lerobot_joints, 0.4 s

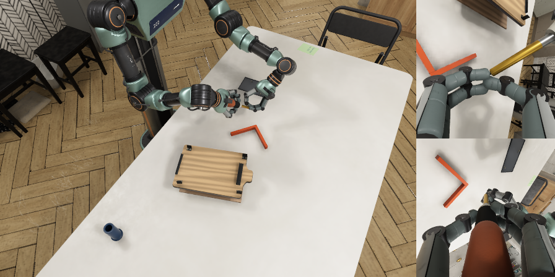R joints 12 8 110 49 -99 -85, 507 -120 235, 23 65 -72, -30 75 58, 18, tips 0 -18 145, 12 15 145, -12 18 146. L joints 46 -13 37 34 -101 41, 532 -39 144, -38 -61 -69, -74 -25 63, 0, tips 0 5 129, 12 -3 130, -12 -3 130. Torso joints 780. Base. Camera 829 -781 1088, -32 45 -83, 86 52 -5
{"right_j1.pos": 12.1, "right_j2.pos": 8.0, "right_j3.pos": 109.9, "right_j4.pos": 49.4, "right_j5.pos": -98.6, "right_j6.pos": -85.1, "right_grip.pos": 14, "right_thumb_x.pos": 0.0, "right_thumb_y.pos": -18.3, "right_thumb_z.pos": 144.7, "right_index_x.pos": 11.5, "right_index_y.pos": 15.1, "right_index_z.pos": 145.5, "right_middle_x.pos": -11.5, "right_middle_y.pos": 17.9, "right_middle_z.pos": 145.8, "left_j1.pos": 45.7, "left_j2.pos": -13.0, "left_j3.pos": 37.1, "left_j4.pos": 34.3, "left_j5.pos": -100.7, "left_j6.pos": 40.5, "left_grip.pos": 0, "left_thumb_x.pos": 0.0, "left_thumb_y.pos": 5.2, "left_thumb_z.pos": 129.0, "left_index_x.pos": 11.5, "left_index_y.pos": -3.0, "left_index_z.pos": 130.1, "left_middle_x.pos": -11.5, "left_middle_y.pos": -3.3, "left_middle_z.pos": 130.2, "t1.pos": 779.6, "forward.pos": 0.0, "left.pos": 0.0, "turn_left.pos": 0.0}

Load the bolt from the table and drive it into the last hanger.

{"right_j1.pos": 12.1, "right_j2.pos": 8.1, "right_j3.pos": 110.0, "right_j4.pos": 49.4, "right_j5.pos": -98.7, "right_j6.pos": -85.0, "right_grip.pos": 2, "right_thumb_x.pos": 0.0, "right_thumb_y.pos": 12.7, "right_thumb_z.pos": 127.8, "right_index_x.pos": 11.5, "right_index_y.pos": -5.5, "right_index_z.pos": 136.1, "right_middle_x.pos": -11.5, "right_middle_y.pos": -9.2, "right_middle_z.pos": 133.6, "left_j1.pos": 45.7, "left_j2.pos": -13.0, "left_j3.pos": 37.3, "left_j4.pos": 34.3, "left_j5.pos": -100.8, "left_j6.pos": 40.5, "left_grip.pos": 8, "left_thumb_x.pos": 0.0, "left_thumb_y.pos": 14.4, "left_thumb_z.pos": 129.8, "left_index_x.pos": 11.5, "left_index_y.pos": -13.8, "left_index_z.pos": 131.0, "left_middle_x.pos": -11.5, "left_middle_y.pos": -13.1, "left_middle_z.pos": 131.1, "t1.pos": 779.7, "forward.pos": 0.0, "left.pos": -0.1, "turn_left.pos": 0.0}
